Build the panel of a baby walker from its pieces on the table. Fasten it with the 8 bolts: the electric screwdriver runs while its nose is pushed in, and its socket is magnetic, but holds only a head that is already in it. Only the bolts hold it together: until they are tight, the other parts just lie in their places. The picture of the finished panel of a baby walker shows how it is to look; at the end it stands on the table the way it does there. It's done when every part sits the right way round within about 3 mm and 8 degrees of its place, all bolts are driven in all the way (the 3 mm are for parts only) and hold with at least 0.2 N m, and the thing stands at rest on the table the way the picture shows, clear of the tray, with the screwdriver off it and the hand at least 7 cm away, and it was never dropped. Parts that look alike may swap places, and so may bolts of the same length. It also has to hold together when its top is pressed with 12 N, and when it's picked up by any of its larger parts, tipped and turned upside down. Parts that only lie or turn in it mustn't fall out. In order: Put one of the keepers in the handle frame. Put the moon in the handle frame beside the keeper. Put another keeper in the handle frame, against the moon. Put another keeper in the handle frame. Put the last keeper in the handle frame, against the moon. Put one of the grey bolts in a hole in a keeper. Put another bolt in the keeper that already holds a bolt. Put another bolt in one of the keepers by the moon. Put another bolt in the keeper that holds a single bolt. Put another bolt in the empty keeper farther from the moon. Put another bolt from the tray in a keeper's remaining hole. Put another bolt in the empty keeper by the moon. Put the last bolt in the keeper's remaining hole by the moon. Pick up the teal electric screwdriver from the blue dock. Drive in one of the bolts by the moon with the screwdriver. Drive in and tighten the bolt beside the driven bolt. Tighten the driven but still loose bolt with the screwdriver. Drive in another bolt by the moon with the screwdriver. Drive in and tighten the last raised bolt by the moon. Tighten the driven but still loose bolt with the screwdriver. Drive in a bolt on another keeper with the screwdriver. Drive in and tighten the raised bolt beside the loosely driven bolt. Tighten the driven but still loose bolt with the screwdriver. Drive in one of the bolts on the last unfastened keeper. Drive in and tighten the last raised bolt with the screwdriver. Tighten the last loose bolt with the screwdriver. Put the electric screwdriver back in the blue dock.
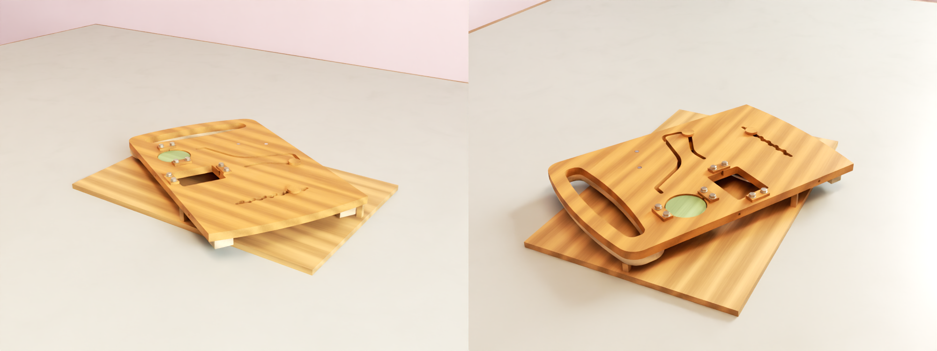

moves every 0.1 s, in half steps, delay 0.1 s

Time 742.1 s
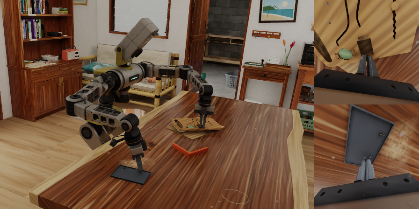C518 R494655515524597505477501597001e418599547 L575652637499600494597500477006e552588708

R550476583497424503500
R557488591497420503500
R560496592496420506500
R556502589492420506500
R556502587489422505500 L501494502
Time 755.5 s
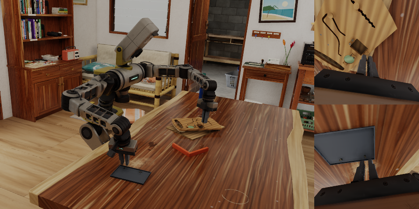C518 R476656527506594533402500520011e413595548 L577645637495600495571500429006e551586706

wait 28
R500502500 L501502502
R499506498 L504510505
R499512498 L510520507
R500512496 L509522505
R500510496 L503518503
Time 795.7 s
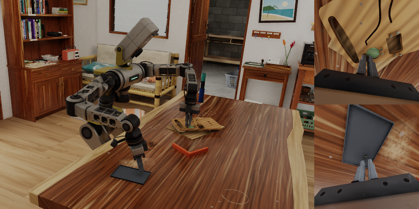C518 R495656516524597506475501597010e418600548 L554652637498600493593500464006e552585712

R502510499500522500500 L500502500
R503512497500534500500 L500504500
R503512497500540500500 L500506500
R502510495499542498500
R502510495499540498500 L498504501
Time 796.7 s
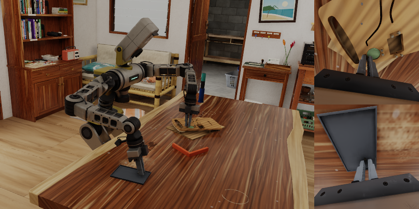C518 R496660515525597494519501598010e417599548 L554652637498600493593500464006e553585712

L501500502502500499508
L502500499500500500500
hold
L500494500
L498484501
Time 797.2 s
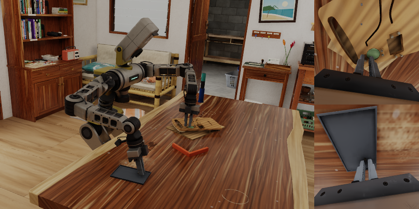C518 R496660515525597494519501598009e417599548 L554652637498600494593500464014e552585712

L506470504
L520456511500498500500
L539452520500494500500
L560462528500490500500
L576480534500490500500
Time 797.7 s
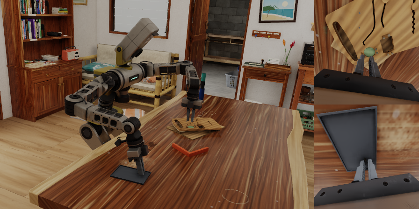C518 R496660515525597494519501598009e417599548 L558644640498600493594500466014e552581715

L580494539500490500500
L579500540500490500500
L574502535500490500500
L558502527500492500500
L534500518
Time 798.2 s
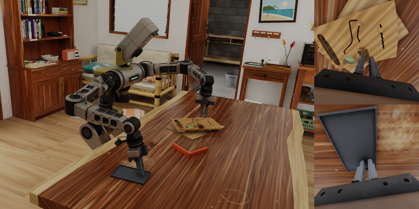C518 R496660515525597494519501598009e417599548 L577641649498600493597500474014e553582721

L517498510
hold
hold
hold
hold
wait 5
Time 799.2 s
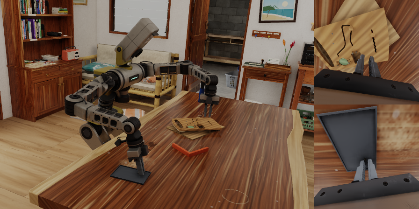C518 R496660515525597494519501598009e417599548 L584641652499600493597500477014e553583721

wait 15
R500502500500500500490
hold
hold
hold
R501496497
R501482497
R507462506500492500500
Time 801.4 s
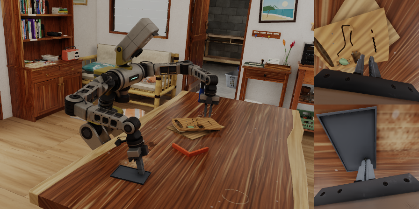C518 R496660515525597494519501598001e417599548 L584641652499600493597500477014e553583721

R513440520500474500500
R526438539501452502500
R541458563500430504500e536510493
R552482580500416504500
R555494590498412505500
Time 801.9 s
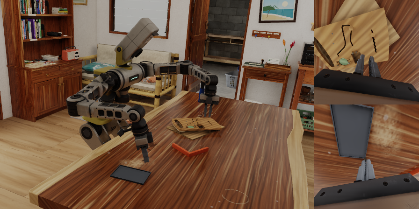C518 R501647523524597502486501599001e421600547 L584641652499600493597500477014e553583721

R554502594496412506500
R560502592494410507500
R564500592492410508500
R563498593488412507500
R560500592485412506500
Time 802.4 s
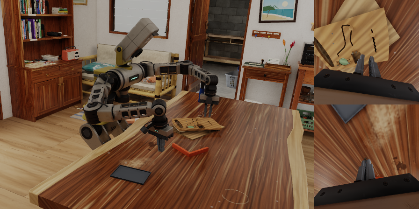C518 R517647548510599513417501556001e442607547 L584641652499600493597500477014e553583721

R559504590482412504500
R558506588480412500500
R556502589479412496500
R554498588478412494500
R554496588478412490500
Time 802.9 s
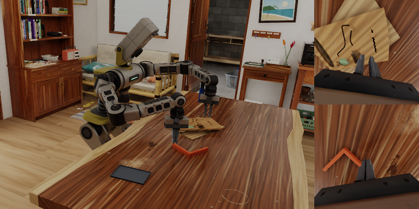C518 R533647573501600499403500476001e465609554 L584641652499600493597500477014e553583721

R556496589479412483500
R558498588480414478500
R560500587482414475500
R559504585485414472500
R557504584490414467500
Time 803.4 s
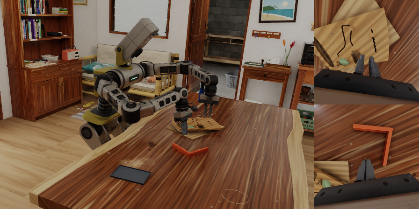C518 R547646594519597487445500417001e479609562 L584641652499600493597500477014e553583721

R557504584495416465500
R557504584502416464500
R556504587507416462500
R552504584514418463500
R549502577520424465500e502518510
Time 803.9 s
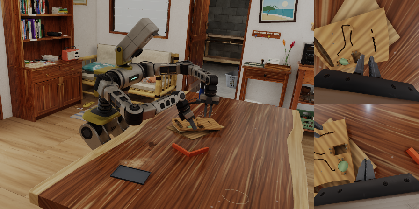C518 R564648620553584515529499404001e481613565 L584641652499600493597500477014e553583721

R548500569521428469500
R546500565525434474500
R544500561528440479500
R541500554527446482500
R534498548524454485500
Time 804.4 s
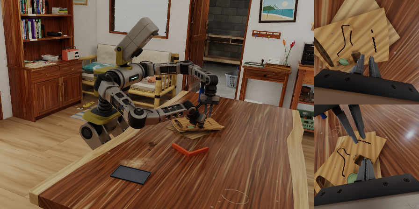C518 R576648640545562564582500443001e486620573 L584641652499600493597500477014e553582721

R530500544523460488500
R524500535519466489500
R517500523512474493500
R508500514507484497500
R502500505504494498500
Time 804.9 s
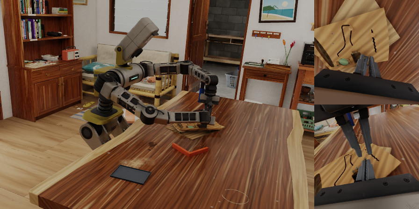C518 R583648651522544587597500476001e499621594 L584641652499600493597500477014e553582721

hold
R501500497
hold
hold
hold
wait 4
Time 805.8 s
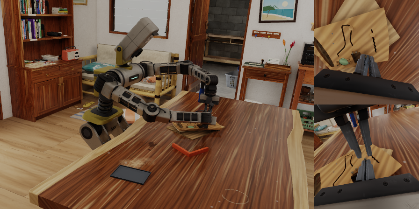C518 R583648651520542588598500478001e500620597 L584641652499600493597500477014e553582721

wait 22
L500504500
L500510500
L501516502
L499514503
L499510503
L498508501
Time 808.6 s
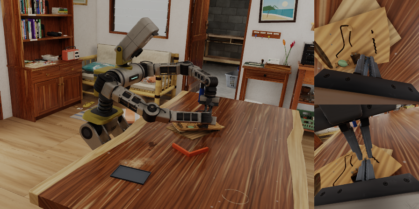C518 R583648651520542588598500478001e500620597 L584643653499600493597500477014e553584721

hold
L500502500
L500500500500498500486
hold
L500500500500500500500
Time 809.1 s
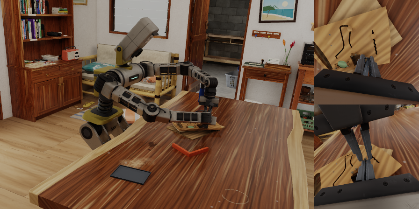C518 R583648651520542588598500478001e500620597 L584645653499600493597500477006e553584722

hold
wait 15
R500500500500500500515
R500500500500500500508
hold
hold
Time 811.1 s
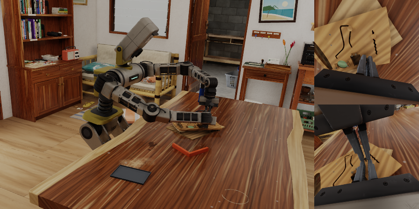C518 R583648651520542588598500478009e500620597 L584645653499600493597500477006e553584722

R498498496 L497498499
R495496485 L489496496500502500500
R487492464495502502500 L472492486500504500500
R474486437485508505500 L447494473500506500500
R460482419475514507500 L422496462500510500500
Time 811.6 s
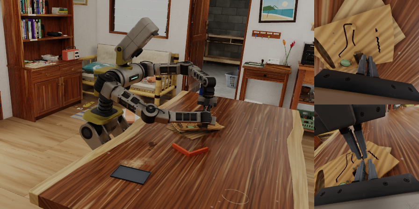C518 R581647646521545587597500477009e499620593 L580644651499600493597500476006e553583722

R441480415467518510500 L410500459500512500500
R428482420464520513500 L410504463500512500500
R421486425463522516500 L417506466501510502500
R420490428464522518500 L433506473499508503500
R420490428466520517500 L457506482498506501500
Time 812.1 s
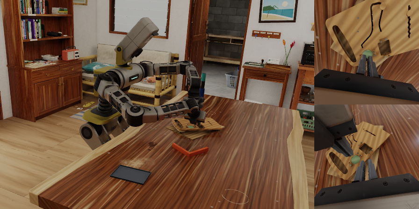C518 R564642624529572563591500458009e482614567 L557644641498600494594500466006e553582717

R419488431469520518500 L479506492500504500500
R416486432469522520500
R412486434471522519500
R412486434474522520500
R416488432475522522500 L500500500
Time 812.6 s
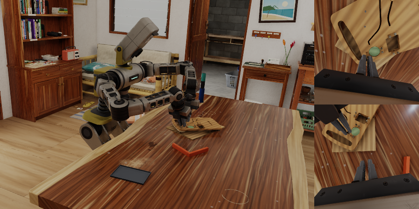C518 R541639605527590534580499440009e466603553 L553645639498600493593500464006e552582714

R419490426477520521500
R420490422479520522500
R413490422483522521500
R410488424485522520500
R412488425487522519500
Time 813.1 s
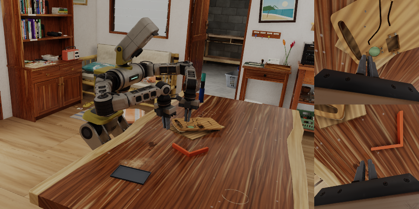C518 R519636585514598512566499425009e450597547 L553645639497600493593500464006e552582714

R419486426487522519500
R424484426489522516500
R431486432492520512500
R437492440496516511500
R449496453497512508500
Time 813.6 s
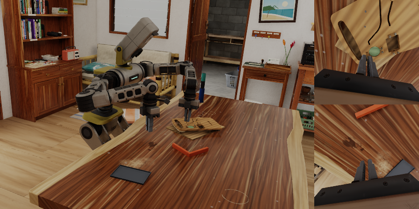C518 R498632566502600500549499413009e431593545 L553645639498600493593500464006e552582714

R465496470497508503500
R480496485
R491498495
hold
hold
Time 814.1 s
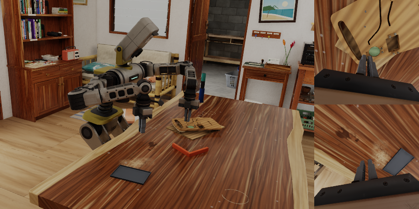C518 R491632560500600499545499411009e422592546 L553645639498600493593500464006e552582714

hold
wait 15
L501502502e498494501
Re500498500 L503510507
R500500500 L505516511
L503518507
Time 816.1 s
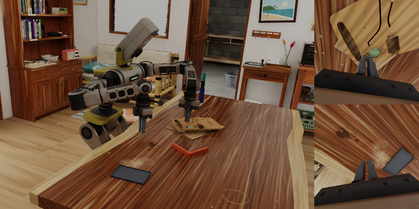C518 R491632560500600499545499411009e422593546 L553647640498600494593500464006e552581715

L499518503
L500514500
L500510500
L500508500
L500506500
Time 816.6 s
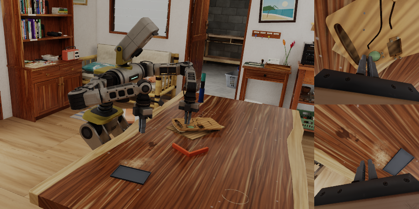C518 R491632560500600499545499411009e422592546 L553650641498600493593500464006e553583716

hold
L499502498
hold
L501502497
L503500501
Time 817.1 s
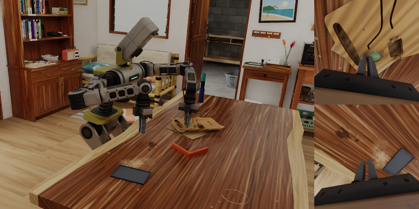C518 R491632560500600499545499411009e422592546 L553651640498600493593500464006e553584715

hold
L501500502
L498502501
L497502499
L497502497
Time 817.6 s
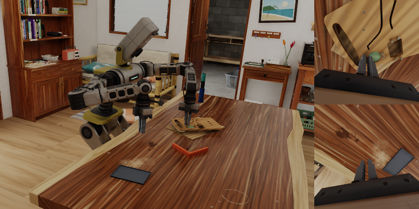C518 R491632560500600499545499411009e422592546 L553651640498600493593500464006e553584715

L499500498
L502500499
hold
hold
L501502502
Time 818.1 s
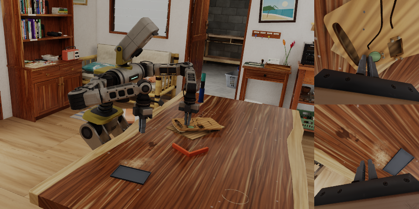C518 R491632560500600499545499411009e422592546 L553652640498600494593500464006e553584715

L498502501
hold
hold
hold
hold
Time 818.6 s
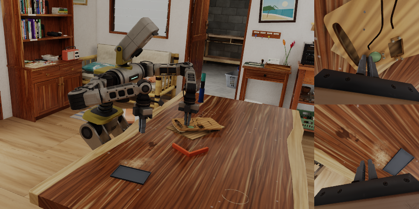C518 R491632560500600499545499411009e422592546 L553652640498600493593500464006e553584715

hold
hold
hold
hold
hold
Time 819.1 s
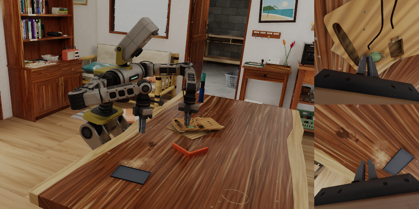C518 R491632560500600499545499411009e422592546 L553652640498600493593500464006e553584715

hold
hold
hold
hold
hold
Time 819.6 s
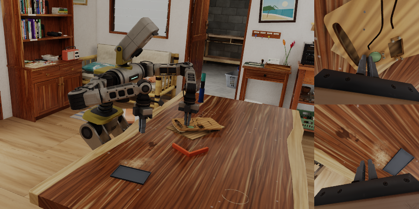C518 R491632560500600499545499411009e422592546 L553652640498600493593500464006e553584715

hold
hold
hold
hold
hold
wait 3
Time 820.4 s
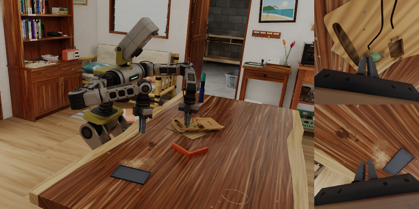C518 R491632560500600499545499411009e422592546 L553652640498600493593500464006e553584715

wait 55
L500500500500500500507
L500502500
L500504500
L500506500
hold
L498504501
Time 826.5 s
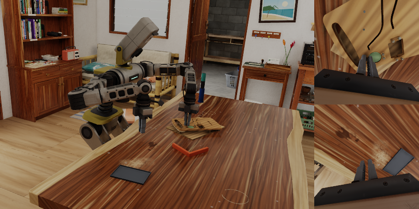C518 R491632560500600499545499411009e422592546 L553652640498600493593500464007e553584715

hold
L498506501
hold
L500502500
L502500499500500500514
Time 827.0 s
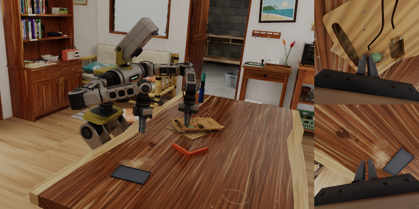C518 R491632560500600499545499411009e422592546 L553653640498600493593500464006e553584715

L502500499500500500508
hold
hold
L500498500
L499490498
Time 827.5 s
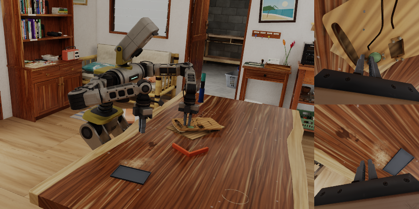C518 R491632560500600499545499411009e422592546 L553653640498600493593500464014e553584715

L499478498
L499460503
L500448504
L501444502
L500450500
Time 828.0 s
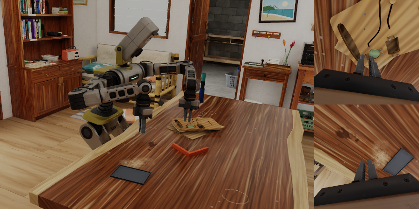C518 R491632560500600499545499411009e422592546 L553645641498600493593500464014e552581716

L503466501
L502482499
hold
L500498500
hold
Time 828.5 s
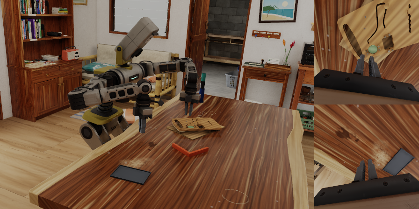C518 R491632560500600499545499411009e422592546 L553637640498600493593500464014e552577716

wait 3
R500496500 L500496500
R500482500e500482500 L500482500e500484500
R500464500e500462500 L500464500e500464500
R500454500e500450500 L500454500e500452500
R500450500e500448500 L500450500e500448500
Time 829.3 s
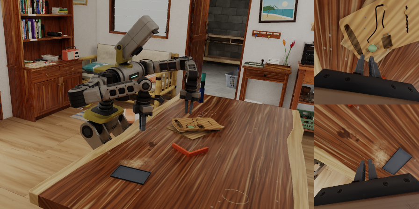C518 R491629560500600499545499411009e422588546 L553634641498600493593500464014e552573717

R500452500e500450500 L500452500e500450500
R500462500e500460500 L500462500
R500478500 L500480500
L500494500
hold
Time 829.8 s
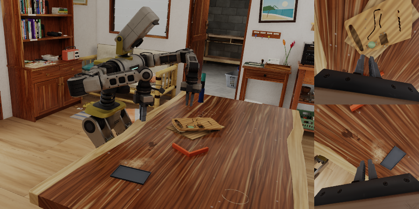C518 R491617560500600499545499411009e422577546 L553622641498600493593500464014e552562717

hold
hold
hold
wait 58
R504502505502498499500 L502498505500502500500
R511506515503494497500 L508496518500508500500
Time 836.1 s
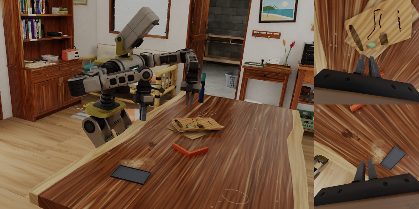C518 R491617560500600499545499411009e422577546 L553622641498600493593500464014e552562717

R528514534506484489500 L517494538500520500500
R546524554512472482500 L527492560500534500500
R556532572516464478490 L536490578502542499500
R559536579520460476500 L543488588502546499500
R560536581522460475500 L545488592502548499540
